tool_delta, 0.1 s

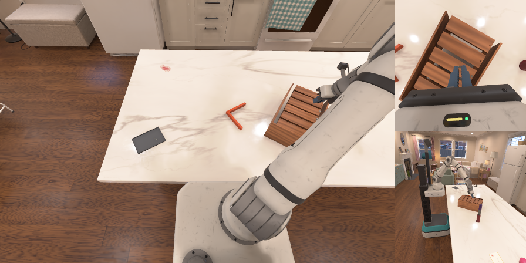R 551 591 539, -1 93 38, 100 1 2, 6. Base. Head 0 58. Camera 759, 0 85 53, 100 0 0

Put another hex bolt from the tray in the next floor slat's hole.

R503532504503506492494 B500500500
